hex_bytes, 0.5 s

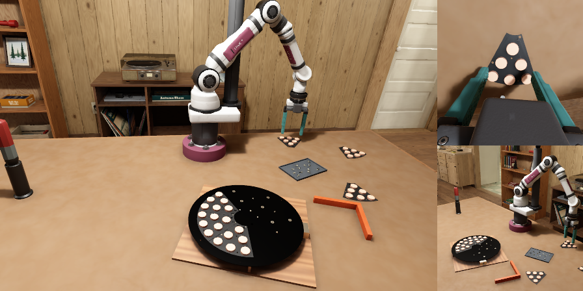R 337 472 1081, 0 100 -1, -99 0 13, 66. Camera 520, 2 46 89, 100 -4 0

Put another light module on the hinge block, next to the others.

7FD8028688067FC7E62C8
